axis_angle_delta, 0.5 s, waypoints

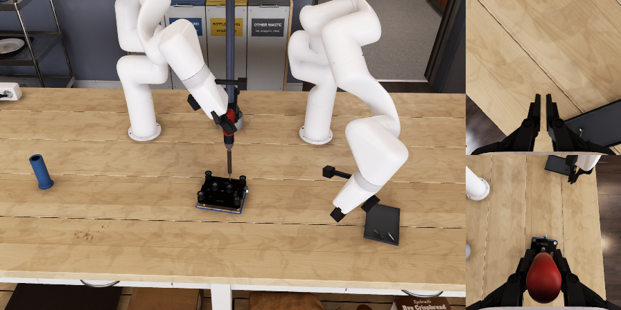R 410 16 293, 1 51 -86, 100 -1 1, 34. L 545 331 87, -14 -29 -95, -73 68 -10, 8. Camera 1351 71 936, -78 -4 -63, -4 100 -1

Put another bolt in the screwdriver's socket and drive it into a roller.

right position: -5.1 -6.3 -0.2; rotation: -0.74 0.15 0.65 0.4; gripper: 0.0
left position: 0.5 10.5 -0.8; rotation: 0.77 -0.62 -0.11 34.3; gripper: 0.9
